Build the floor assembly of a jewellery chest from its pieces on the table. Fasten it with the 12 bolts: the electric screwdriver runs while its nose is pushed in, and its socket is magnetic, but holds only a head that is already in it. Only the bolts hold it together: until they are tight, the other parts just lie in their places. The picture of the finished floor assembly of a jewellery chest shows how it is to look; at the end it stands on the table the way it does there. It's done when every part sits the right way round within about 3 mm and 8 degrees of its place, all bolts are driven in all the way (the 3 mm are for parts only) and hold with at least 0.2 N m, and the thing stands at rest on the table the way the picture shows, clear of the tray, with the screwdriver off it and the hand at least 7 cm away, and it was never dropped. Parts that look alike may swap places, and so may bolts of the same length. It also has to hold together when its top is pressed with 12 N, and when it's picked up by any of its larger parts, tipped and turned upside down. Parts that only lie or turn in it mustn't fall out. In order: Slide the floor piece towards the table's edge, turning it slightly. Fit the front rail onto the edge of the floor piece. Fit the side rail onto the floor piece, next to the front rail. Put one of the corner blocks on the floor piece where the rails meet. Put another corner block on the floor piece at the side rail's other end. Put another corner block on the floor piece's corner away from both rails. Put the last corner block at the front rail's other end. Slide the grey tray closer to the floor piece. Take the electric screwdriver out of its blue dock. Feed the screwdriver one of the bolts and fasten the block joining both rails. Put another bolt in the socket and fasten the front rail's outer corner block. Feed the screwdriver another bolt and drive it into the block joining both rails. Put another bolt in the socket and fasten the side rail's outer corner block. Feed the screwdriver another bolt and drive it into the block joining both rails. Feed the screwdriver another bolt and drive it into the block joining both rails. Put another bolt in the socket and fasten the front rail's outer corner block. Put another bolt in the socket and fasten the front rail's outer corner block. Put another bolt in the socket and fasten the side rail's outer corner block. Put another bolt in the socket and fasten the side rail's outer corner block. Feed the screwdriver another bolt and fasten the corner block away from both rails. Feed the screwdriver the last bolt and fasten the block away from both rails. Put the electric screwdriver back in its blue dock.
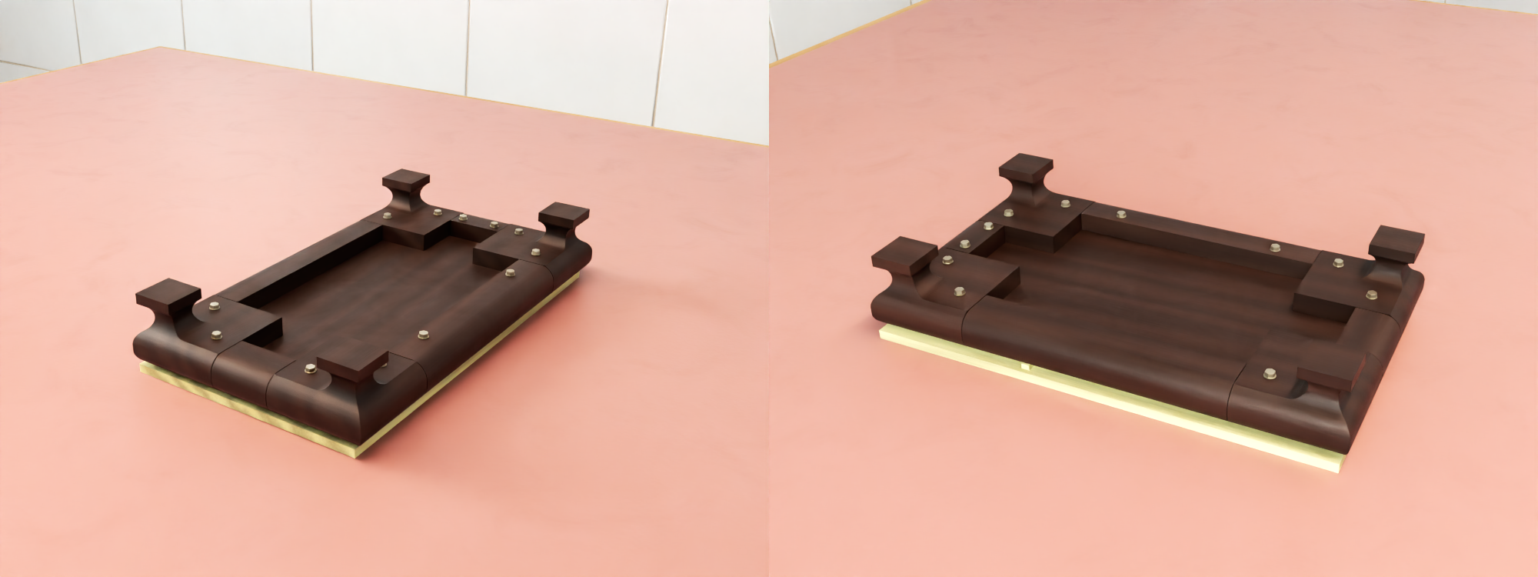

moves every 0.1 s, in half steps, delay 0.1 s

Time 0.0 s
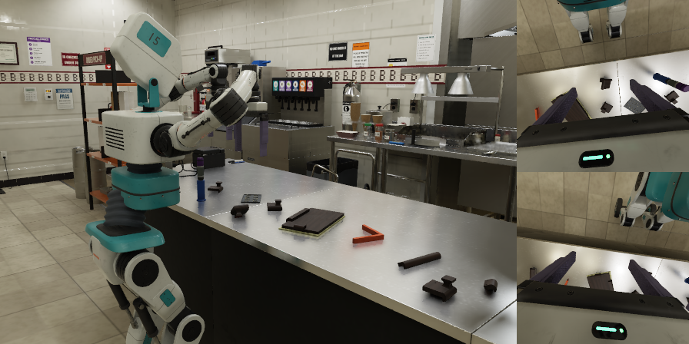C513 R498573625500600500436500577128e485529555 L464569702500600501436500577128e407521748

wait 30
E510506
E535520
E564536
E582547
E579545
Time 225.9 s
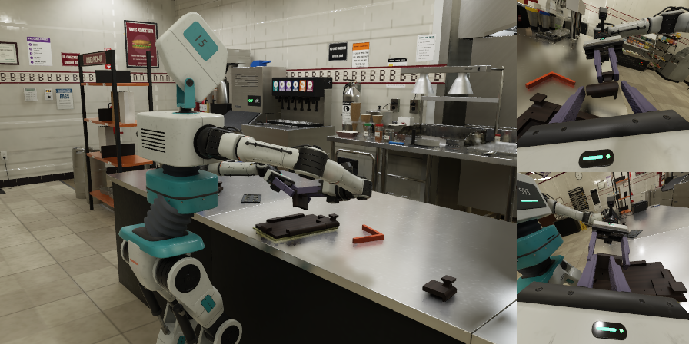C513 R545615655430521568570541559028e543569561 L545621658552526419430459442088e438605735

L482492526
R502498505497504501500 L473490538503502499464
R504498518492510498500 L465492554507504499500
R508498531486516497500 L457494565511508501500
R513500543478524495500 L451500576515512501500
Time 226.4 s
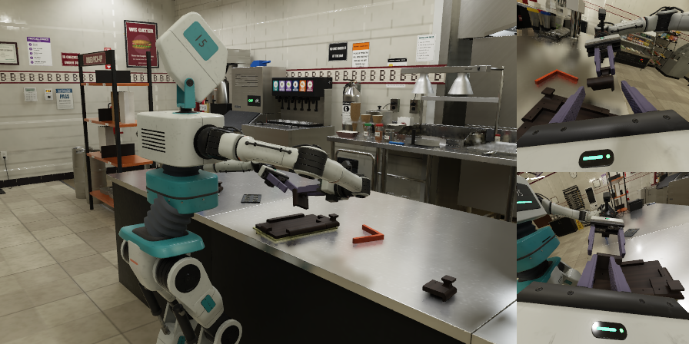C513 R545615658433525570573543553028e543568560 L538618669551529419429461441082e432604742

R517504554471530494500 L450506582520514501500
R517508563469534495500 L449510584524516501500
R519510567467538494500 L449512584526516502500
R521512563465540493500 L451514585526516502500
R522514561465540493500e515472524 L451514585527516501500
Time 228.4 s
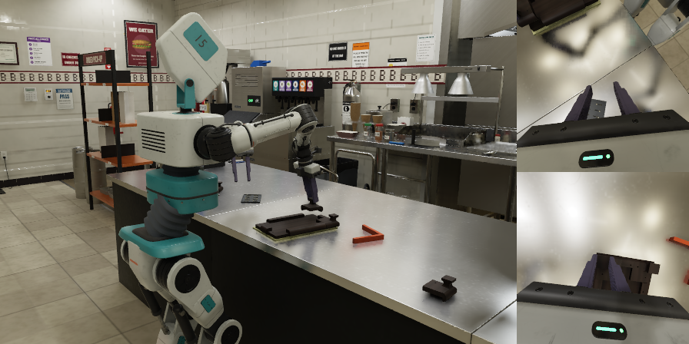C513 R563639711522596515551501414028e543543633 L483629765509593465403501477052e406573765

L449510588527514501500
R498500499500500500500 L450510591527514501500
L453510593526516502500
L453510593526516502500
L452508592527516501500
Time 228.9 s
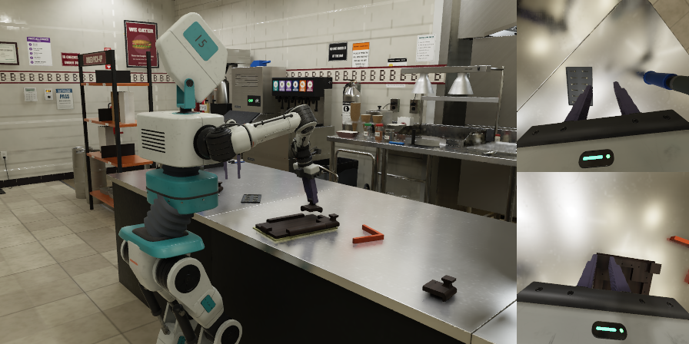C513 R563640711522596514551501414028e542544634 L469632791504599487400503492052e399570766

R500498500 L452508592527516501500
L452508592528514503500
L453506590529514501500
L453506589527516501500
L455510585524514501500
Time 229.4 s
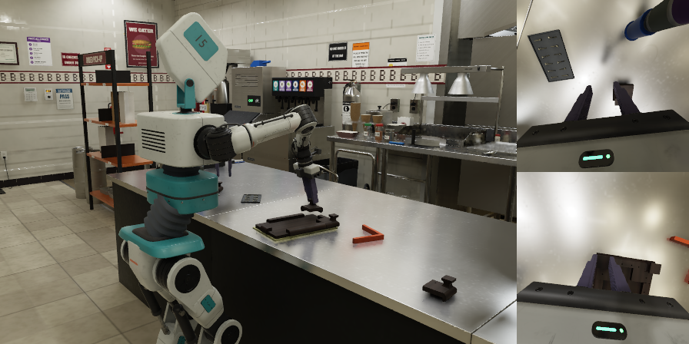C513 R563640711522596514551501414028e542544634 L456633816503599512400503508052e392568766

L463514575521512502500
L471520559517508502500
L482522543512506499500
L491522525
L497518510
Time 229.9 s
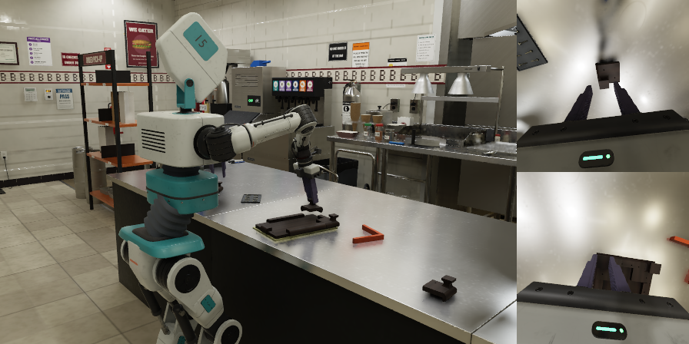C513 R563640711522596514551501414028e542544634 L448638832504597526401500517052e388570766

hold
hold
hold
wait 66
R500502500 L501502503
R499510502 L500510504
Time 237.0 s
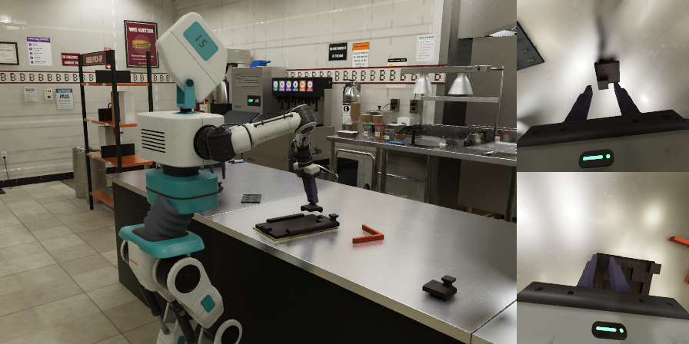C513 R563640711522596514551501414028e542544634 L448640833504596526401500517052e389570765

R499518502e504520502 L502518505500502500500
R502526501 L501526507
R501530498e504526500 L500532509500502500500
R500524500501500498500 L501530507e512506499
R498518499 L502526505
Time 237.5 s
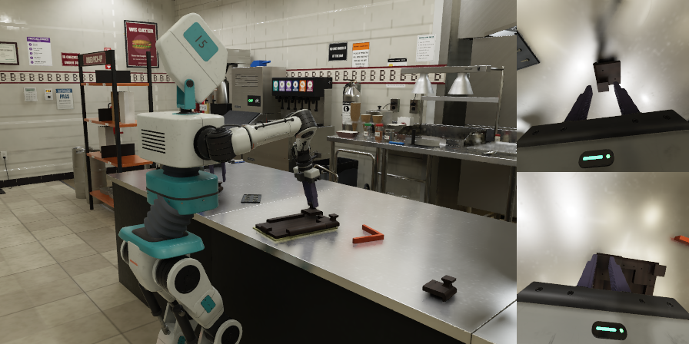C513 R563645712522596514551501414028e543548634 L448645835505596526402500518052e391573765

R497510496 L503516506
R497508494 L500512504502502501460
R499502493 L501504503502502501460
R499504493 L500500500500500500460
hold
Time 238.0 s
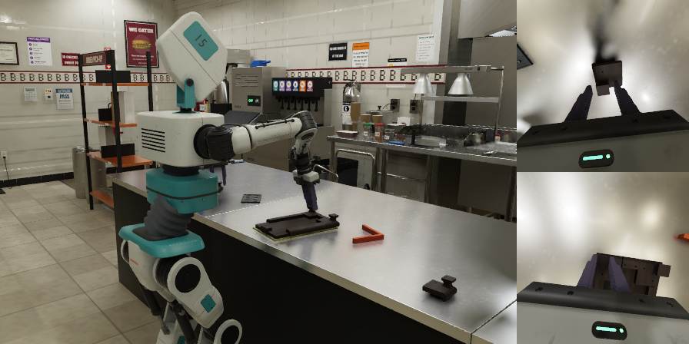C513 R563648711523596514551501414028e543549634 L448650836505596526402500519052e393574765

L500500500500500500460
L500500500500500500490
L500500500500500500490
L500500500500500500490
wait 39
R500506496
R501506494499502502500
hold
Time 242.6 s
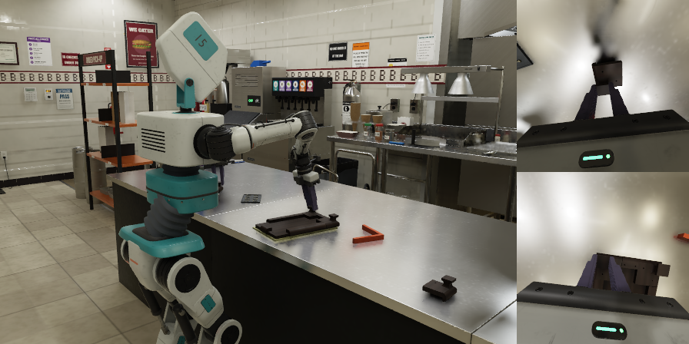C513 R563648711523596515550501414028e544549634 L448650836505596526402500519027e393574765

R501506494
hold
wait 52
L501496498
R500506496 L502486496500498500500
R501504498500500500516 L506474492500496500500
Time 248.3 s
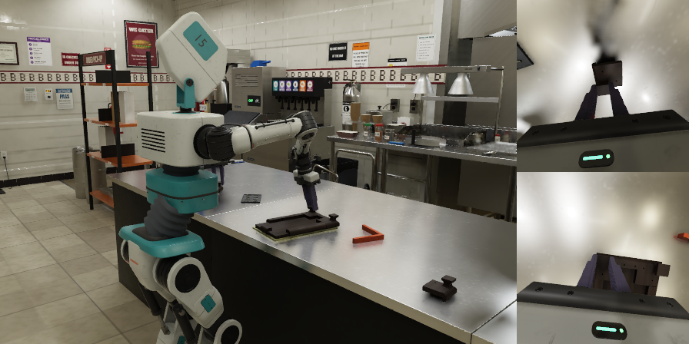C513 R563648710523596515550501413028e544549634 L448649836505596526402500519027e393574765

R500502500 L517464484500490500500
R500500500 L529460470500482500500
R501500503 L542460454499474502500
R499494502 L549462442499470502500
R498488499 L551466434500466500500
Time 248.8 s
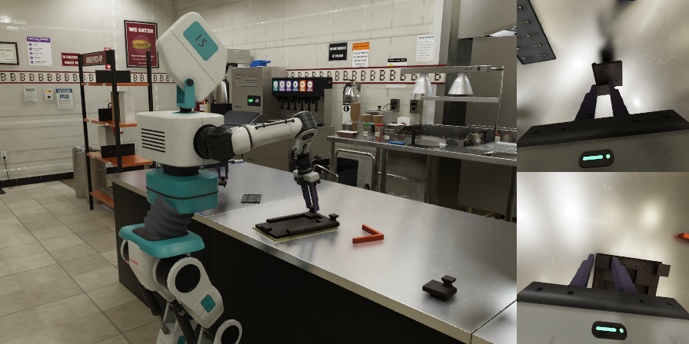C513 R563648711523596515550501413044e544549634 L456639828500596527400500502028e394570766

R497480496 L551470429500464500500
R494468490500498500500 L553472426498464499500
R495462479497496501508 L552474423498462499500
R503464463495492502500 L549476420500462500500
R513472446490486502500 L546480416499464502500
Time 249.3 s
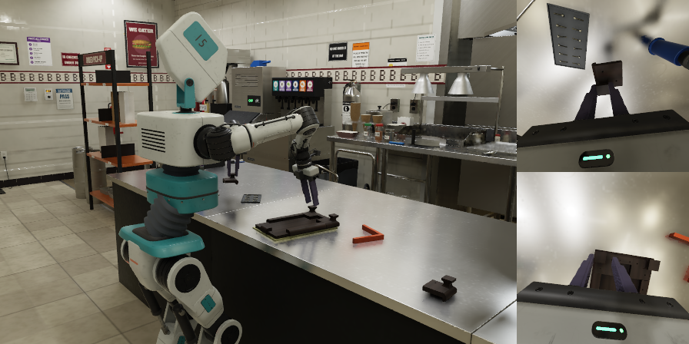C513 R562640707522596514552500415044e544545631 L470631807492596526405500468028e403568765

R524484429485480503500 L543482414497464501500
R531496415480478503500 L541482413498464499500
R537500409480476503500 L540486410500462500500
R539502405480474503500e517514437 L539490410500462500500e550492486
R540504406480472503500 L537492409500464500500e545474488
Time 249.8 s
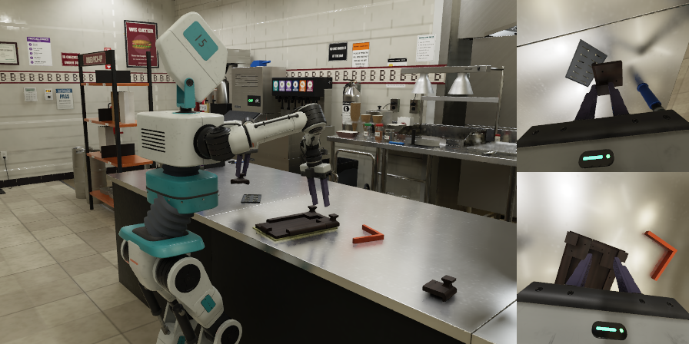C513 R570637685518598503568490428052e549542617 L481627783483596521422500438028e416568763

R542504407480474503500 L531492408498464499500e543462487
R542500407478474502500e506502454 L529492407498462499500e542458484
R543498410478474502500e506518449 L527496406498462499500e544462480
R540504406478474502500 L526502407499464502500e543478478
R539500408481474501500e501508451 L529500407498464499500e544480476
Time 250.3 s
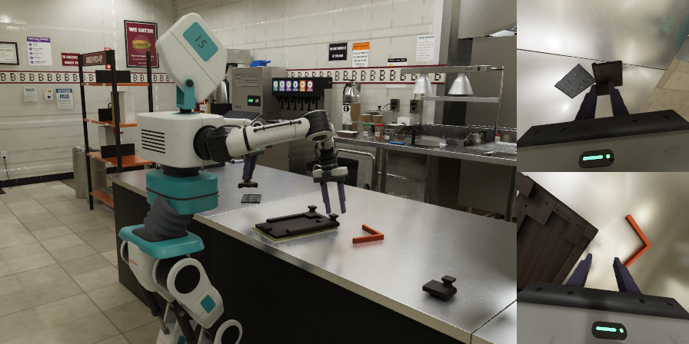C513 R581638660517598489585480450052e551546601 L490625758477596514448500415028e429559759

R537502409480474503500 L523506404498462499500
R539504405478474502500e499524450 L521508405500462500500
R542500407479474500500 L523506404500464500500
R540502403480474503500 L520510402498464499500
R541500404480474503500e492520451 L517512403498464499500
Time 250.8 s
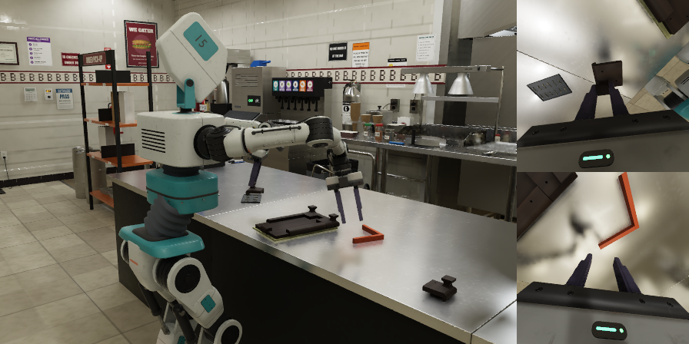C513 R592638634519595476594475478052e551549587 L496627731474596505480500402028e441558751

R541500404478474502500 L517514403500464500500
R541502404478474502500 L515514404500462500500
R543502405481472501500e488516455 L510514404498462499500
R541502404481474501500 L507518404498464499500e528512472
R541500404478474502500e486514459 L508522403500464500500
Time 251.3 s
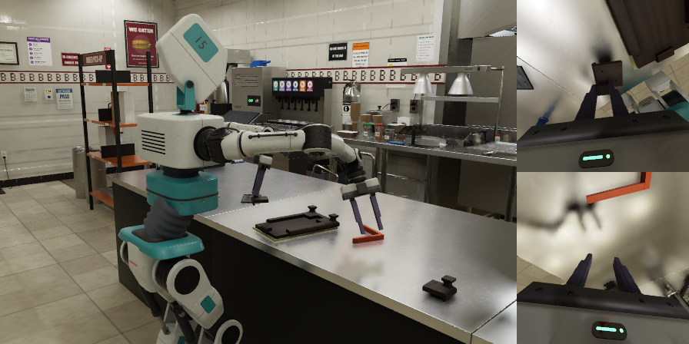C513 R604639607524590464597477507052e548554574 L500631704474596495515499401028e450562743

R542498407478474502500 L509524405500464500500
R540500406478474502500 L506524411498466499500
R544498408481472501500 L504522423498470499500
R545500406481472501500 L502522440500476500500
R545500406479474500500 L501520460500484500500
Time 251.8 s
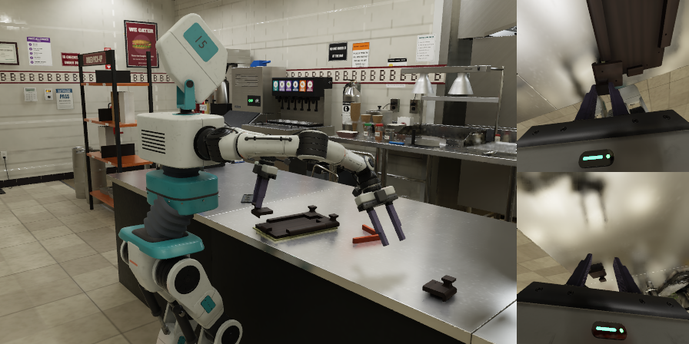C513 R616638581533583455592483536052e544557562 L501637681476596488545500411027e457566735

R544498408478474502500 L500514478498492499500
R541494409480474503500 L500506491
R541496409481474501500
R540500410481476501500
R539504421484478501500
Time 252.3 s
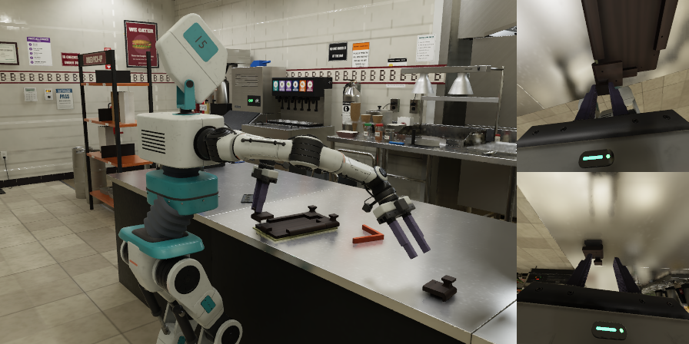C513 R628638556543575450580494559052e539560554 L501640676477596486550499413027e459568733

R535510437488484501500
R528516451491490500500
R520516470496494500500
R513512484
R507506495
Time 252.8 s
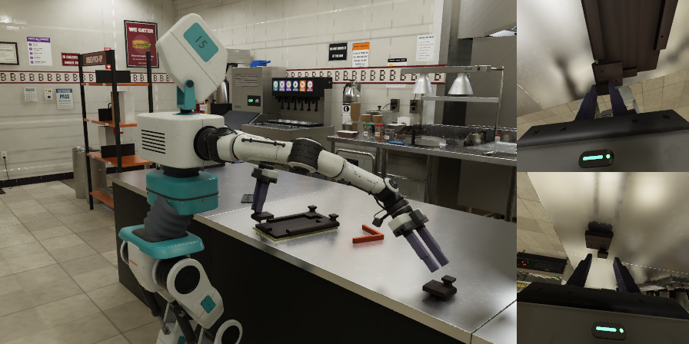C513 R636641542548571448573500568052e538562553 L501640676477596486550499413027e459568733

hold
hold
hold
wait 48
R502506496 L500508500
R507512490 L500516500502498501500
